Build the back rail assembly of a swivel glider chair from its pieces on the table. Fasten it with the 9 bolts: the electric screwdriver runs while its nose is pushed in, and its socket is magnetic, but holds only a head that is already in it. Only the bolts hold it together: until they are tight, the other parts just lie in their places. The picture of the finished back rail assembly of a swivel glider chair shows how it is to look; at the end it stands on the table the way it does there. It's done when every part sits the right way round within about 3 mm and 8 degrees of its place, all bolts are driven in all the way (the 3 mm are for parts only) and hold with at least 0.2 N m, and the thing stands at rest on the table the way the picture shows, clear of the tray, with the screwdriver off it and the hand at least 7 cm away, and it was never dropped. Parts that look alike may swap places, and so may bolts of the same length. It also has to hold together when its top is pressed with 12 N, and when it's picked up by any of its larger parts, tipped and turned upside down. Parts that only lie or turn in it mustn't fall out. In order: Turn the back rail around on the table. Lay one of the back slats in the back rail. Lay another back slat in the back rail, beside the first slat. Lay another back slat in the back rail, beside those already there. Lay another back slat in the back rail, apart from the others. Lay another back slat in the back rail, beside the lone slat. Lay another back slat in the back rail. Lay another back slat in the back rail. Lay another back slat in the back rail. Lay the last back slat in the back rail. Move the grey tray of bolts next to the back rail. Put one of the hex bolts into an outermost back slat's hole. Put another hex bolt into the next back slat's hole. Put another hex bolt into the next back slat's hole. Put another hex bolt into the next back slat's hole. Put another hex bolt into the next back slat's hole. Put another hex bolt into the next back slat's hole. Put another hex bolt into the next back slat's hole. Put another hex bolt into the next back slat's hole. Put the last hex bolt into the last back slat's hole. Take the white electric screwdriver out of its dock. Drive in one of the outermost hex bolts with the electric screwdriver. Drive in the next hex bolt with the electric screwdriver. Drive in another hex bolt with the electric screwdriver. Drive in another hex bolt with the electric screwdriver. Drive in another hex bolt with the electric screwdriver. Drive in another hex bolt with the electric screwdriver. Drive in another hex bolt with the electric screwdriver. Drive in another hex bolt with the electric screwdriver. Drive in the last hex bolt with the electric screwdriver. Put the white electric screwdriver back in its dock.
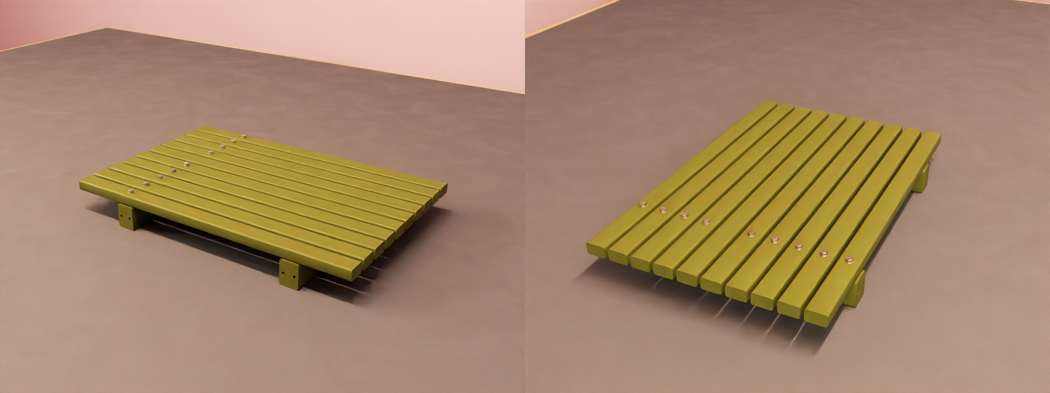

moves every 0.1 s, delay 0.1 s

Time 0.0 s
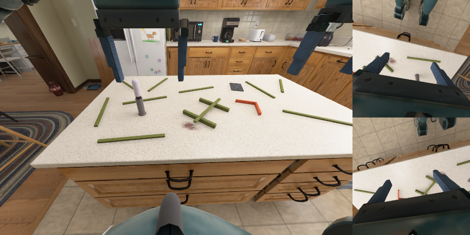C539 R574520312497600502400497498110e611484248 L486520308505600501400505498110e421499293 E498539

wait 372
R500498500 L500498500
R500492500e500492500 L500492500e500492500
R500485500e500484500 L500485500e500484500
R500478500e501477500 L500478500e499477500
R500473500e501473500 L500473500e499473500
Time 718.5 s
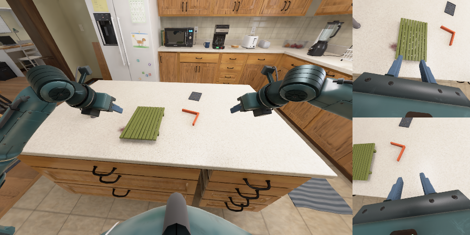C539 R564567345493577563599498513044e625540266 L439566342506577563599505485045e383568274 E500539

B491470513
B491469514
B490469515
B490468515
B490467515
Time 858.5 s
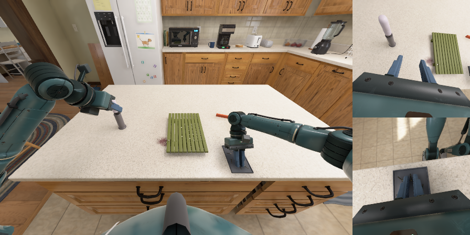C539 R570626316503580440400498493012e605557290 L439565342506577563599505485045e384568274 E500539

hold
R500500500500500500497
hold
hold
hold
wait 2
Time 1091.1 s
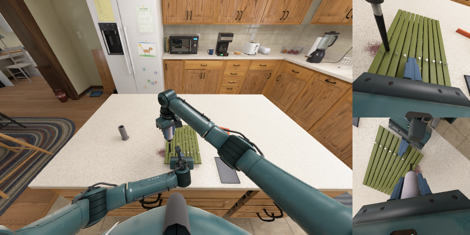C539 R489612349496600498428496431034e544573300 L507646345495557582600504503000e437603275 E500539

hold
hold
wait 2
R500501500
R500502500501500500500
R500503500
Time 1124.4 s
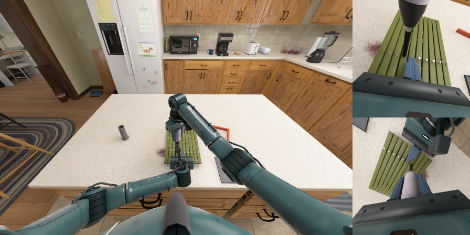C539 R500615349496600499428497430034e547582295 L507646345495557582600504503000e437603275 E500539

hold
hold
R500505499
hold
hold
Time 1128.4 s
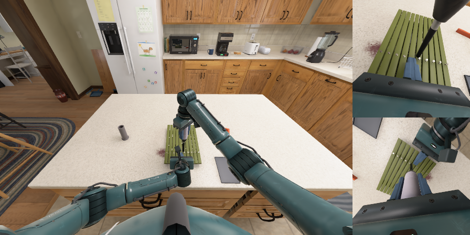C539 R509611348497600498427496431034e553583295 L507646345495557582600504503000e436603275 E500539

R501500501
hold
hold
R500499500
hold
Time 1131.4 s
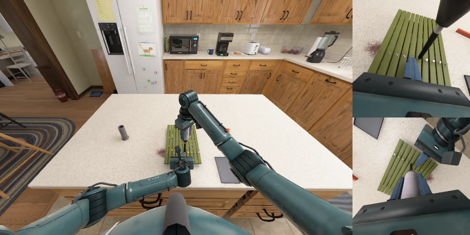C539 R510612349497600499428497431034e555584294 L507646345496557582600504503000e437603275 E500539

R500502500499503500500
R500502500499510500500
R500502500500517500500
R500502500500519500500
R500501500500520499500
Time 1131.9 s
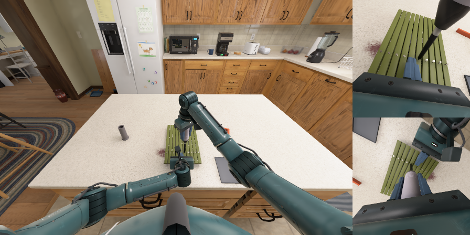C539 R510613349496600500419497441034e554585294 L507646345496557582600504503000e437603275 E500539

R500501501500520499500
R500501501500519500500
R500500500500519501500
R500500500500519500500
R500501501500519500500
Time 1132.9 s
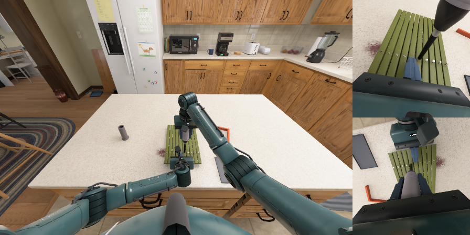C539 R509614350497600502400497496034e550587292 L507646345496557582600504503000e437603275 E500539

hold
R500502501499494500500
R500503501499486500500
R500504500500482500500
R500504500500481500500
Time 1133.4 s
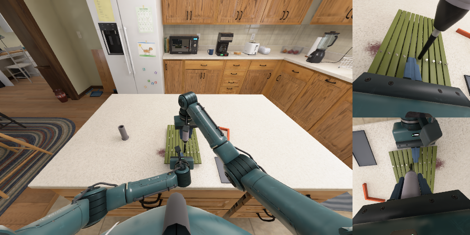C539 R509614350497600501401497486034e550586292 L507646345496557582600504503000e437603275 E500539

R500504500500480500500
R500504501500480500500
R500504501500480500500
R500505501499480500500
R500505500499480501500
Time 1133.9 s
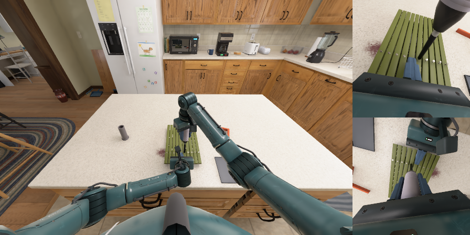C539 R510614349497600500412498453034e553585294 L507646345495557582600504503000e437603275 E500539

R500504500500481501500
R500505500500486501500
hold
hold
hold
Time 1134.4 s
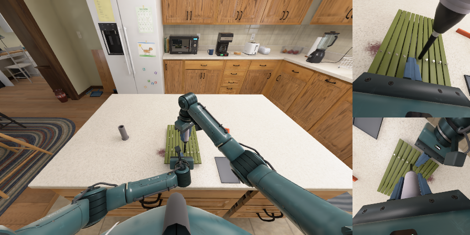C539 R510615349497600499428498431034e555584295 L507646345495557582600504503000e437603275 E500539

hold
hold
hold
hold
R500505501
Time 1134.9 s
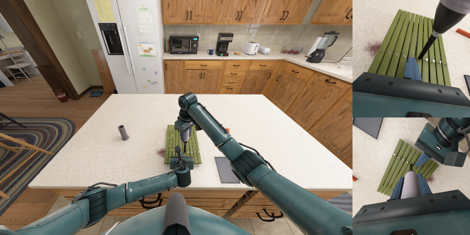C539 R510615349497600499428498431034e555584295 L507646345496557582600504503000e437603275 E500539

hold
hold
hold
hold
hold
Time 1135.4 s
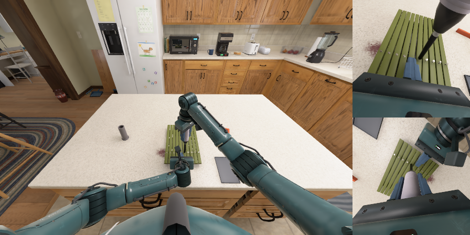C539 R510615349497600499428497431034e555584295 L507646345496557582600504503000e437603275 E500539

hold
R499506500
hold
R499505500
hold
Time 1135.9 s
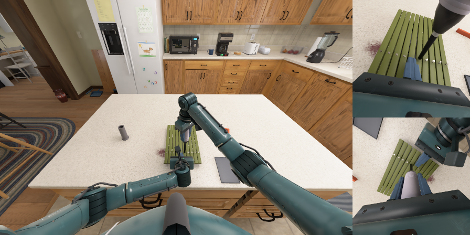C539 R510615349497600499428498431034e555584295 L507646345495557582600504503000e437603275 E500539

R500505501
hold
hold
hold
hold
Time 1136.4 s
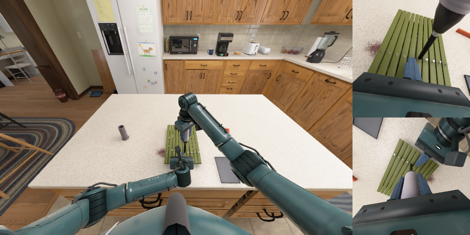C539 R510615349497600499428498431034e555584295 L507646345495557582600504503000e437603275 E500539

hold
hold
hold
hold
hold
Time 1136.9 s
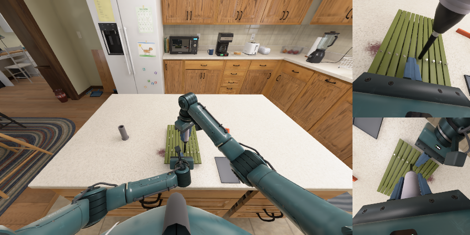C539 R510615349497600499428498431034e555584295 L507646345495557582600504503000e437603275 E500539

hold
hold
hold
hold
hold
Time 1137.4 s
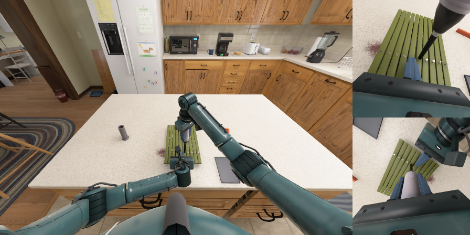C539 R510615349497600499428498431034e555584295 L507646345495557582600504503000e437603275 E500539

hold
hold
hold
hold
hold
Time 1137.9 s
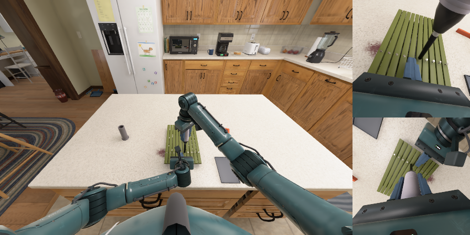C539 R510615349497600499428498431034e555584295 L507646345495557582600504503000e437603275 E500539

hold
hold
hold
hold
hold
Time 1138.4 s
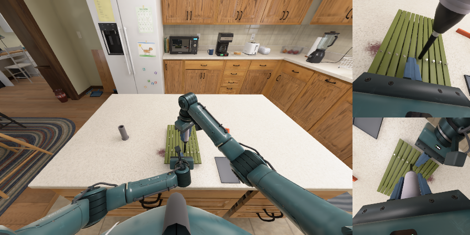C539 R510615349497600499428498431034e555584295 L507646345495557582600504503000e437603275 E500539

hold
hold
hold
hold
hold
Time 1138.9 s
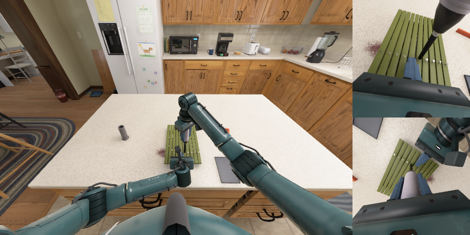C539 R510615349497600499428498431034e555584295 L507646345495557582600504503000e437603275 E500539

hold
hold
hold
R500506500
hold
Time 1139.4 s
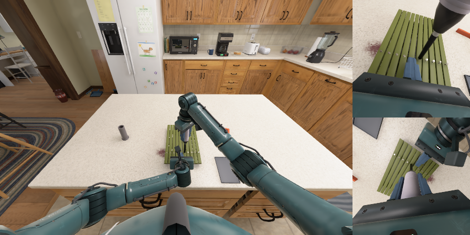C539 R510615349497600499428498431034e555584295 L507646345495557582600504503000e437603275 E500539

hold
hold
hold
hold
hold
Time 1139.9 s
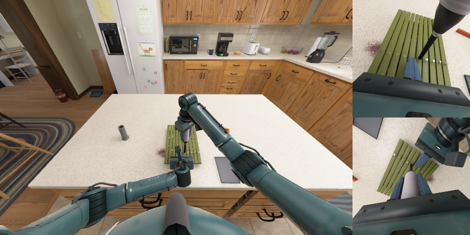C539 R510615349497600499428498431034e555584295 L507646345495557582600504503000e437603275 E500539

R499505501
hold
hold
R500506500
hold
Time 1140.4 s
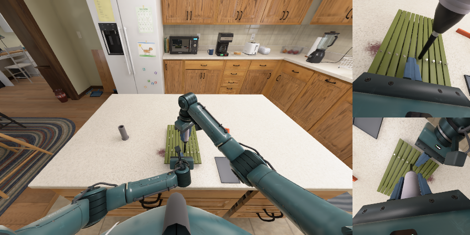C539 R510615349497600499428498431034e555584295 L507646345495557582600504503000e437603275 E500539

R500505500
hold
hold
hold
hold
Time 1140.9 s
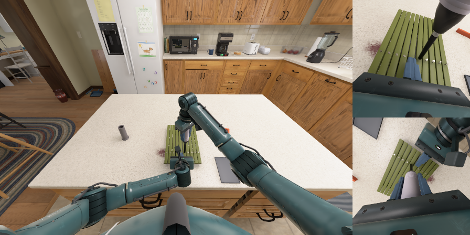C539 R510615349497600499428498431034e555584295 L507646345495557582600504503000e437603275 E500539

hold
hold
hold
hold
R499506501
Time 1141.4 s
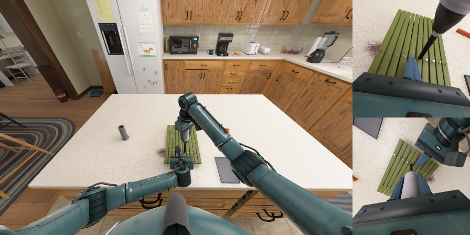C539 R510615349497600499428498431034e555584295 L507646345495557582600504503000e437603275 E500539

hold
hold
R500505500
hold
R500506500
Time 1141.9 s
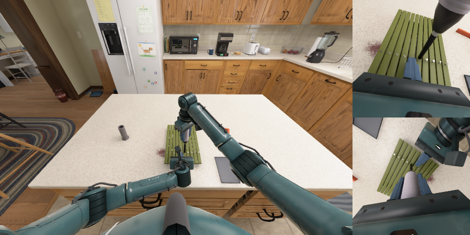C539 R510615349497600499428498431034e555584295 L507646345496557582600504503000e437603275 E500539

hold
hold
hold
hold
hold
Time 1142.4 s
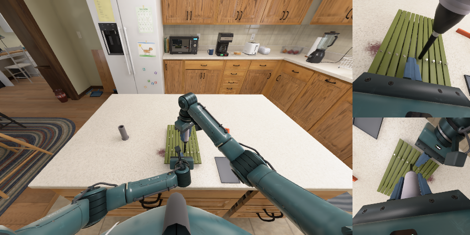C539 R510615349497600499428498431034e555584295 L507646345495557582600504503000e437603275 E500539

hold
hold
hold
hold
hold
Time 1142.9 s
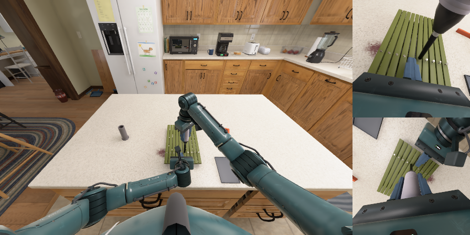C539 R510615349497600499428498431034e555584295 L507646345495557582600504503000e437603275 E500539

R500505500
hold
hold
hold
R499506501
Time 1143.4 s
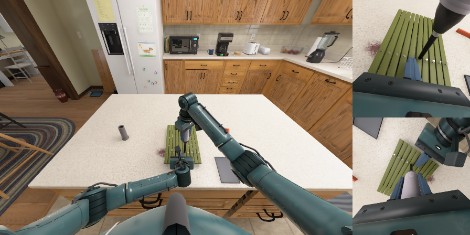C539 R510615349497600499428498431034e555584295 L507646345495557582600504503000e437603275 E500539

hold
hold
hold
hold
Re492508494
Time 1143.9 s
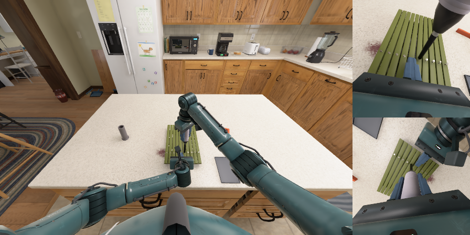C539 R510615349497600499428498431034e555584295 L507646345495557582600504503000e437603275 E500539

R500504500
R500503500
R500501501
R500499501
R500498501499499501500
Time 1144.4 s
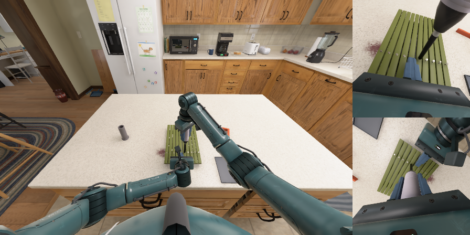C539 R510614349497600499428497431034e553585294 L507646345495557582600504503000e437603275 E500539

R500497501
R500496501500500501500 L498507499
L498506499
hold
hold
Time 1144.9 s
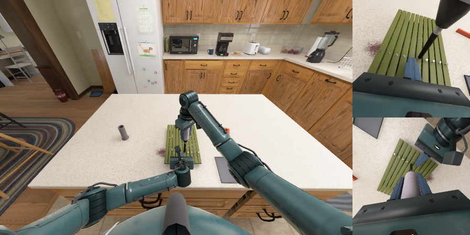C539 R510613349496600499428496431034e553585294 L507646345496557582600504503000e436603275 E500539

hold
R500499500
hold
R500500500
R500502500
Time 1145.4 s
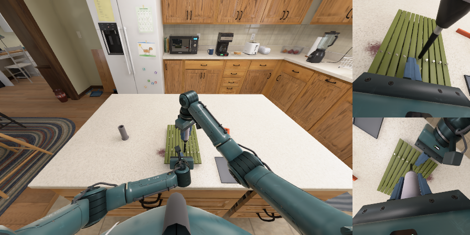C539 R510613349496600499428496431034e553585294 L507646345496557582600504503000e436603275 E500539

R500504500
R500505501
R499505501
R499506500
R500506500
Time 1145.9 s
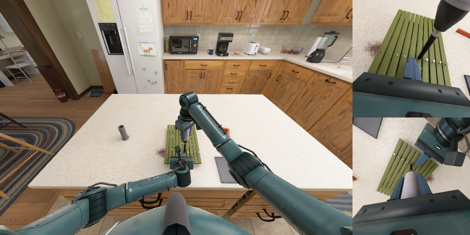C539 R510614349496600499428496431034e553585294 L507646345496557582600504503000e436603275 E500539

L499507499
hold
L499506499
R500505500
hold
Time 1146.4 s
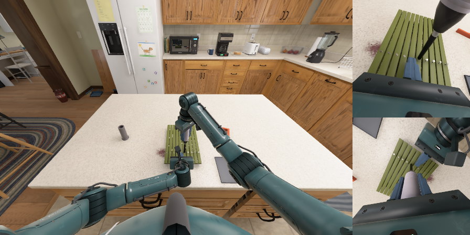C539 R510614349496600499428497431034e553585294 L507646345495557582600504503000e437603275 E500539

R500505500
hold
R500506501
hold
hold
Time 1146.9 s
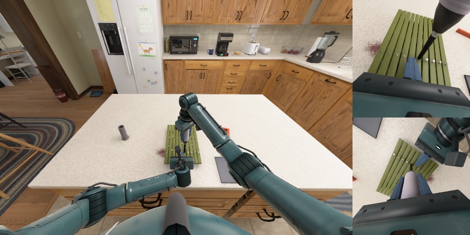C539 R510615349496600499428497431034e553585293 L507646345495557582600504503000e437603275 E500539

R500504500
R500505500
hold
hold
hold
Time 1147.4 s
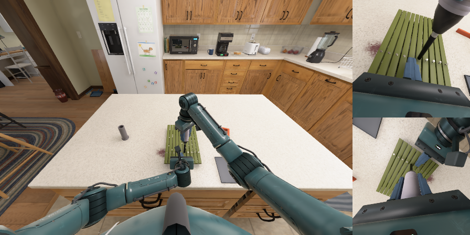C539 R510615349496600499428497431034e553585293 L507646345495557582600504503000e437603275 E500539

R500506500
hold
hold
hold
hold
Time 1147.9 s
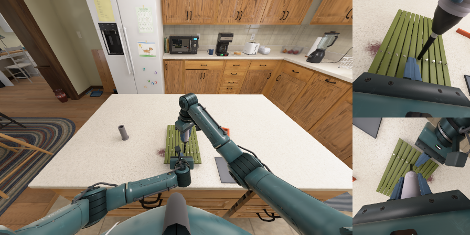C539 R510615349496600499428497431034e553586293 L507646345495557582600504503000e437603275 E500539

hold
hold
R500506500
hold
hold
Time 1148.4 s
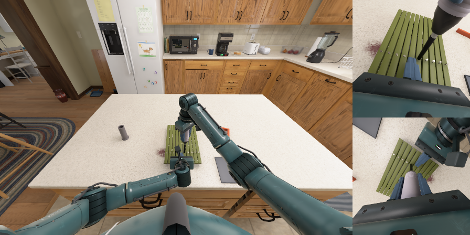C539 R510615349496600499428497431034e553586293 L507646345495557582600504503000e437603275 E500539

hold
hold
hold
R500506500
hold
